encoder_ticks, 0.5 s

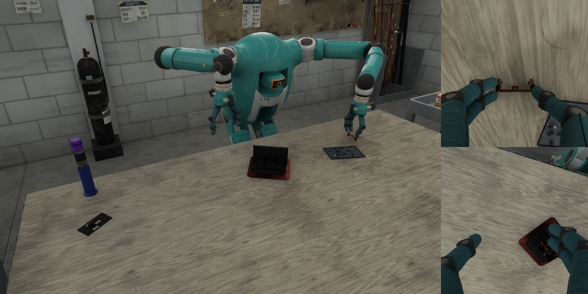R joints 80 100 -50 109 103 -90 -76, 440 -403 184, 0 0 -100, -31 95 0, 99, tips 0 -59 145, 12 58 147, -12 58 147. L joints 91 76 -78 110 -91 71 41, 474 243 37, 0 -8 -100, 97 -24 2, 50, tips 0 34 145, 12 -33 147, -12 -33 146. Torso joints 408. Base. Camera 1414 -835 664, -81 34 -47, 40 91 -3
2957,3191,1482,3294,3216,1024,1187,99,0,-59,145,12,58,147,-12,58,147,3088,2910,1163,3301,1012,2861,2520,50,0,34,145,12,-33,147,-12,-33,146,408,0,0,2048

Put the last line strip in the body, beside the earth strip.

2957,3191,1482,3294,3216,1024,1187,100,0,-59,145,12,58,146,-12,58,146,3082,2906,1161,3298,1006,2855,2520,49,0,31,145,12,-31,147,-12,-31,146,408,0,0,2048
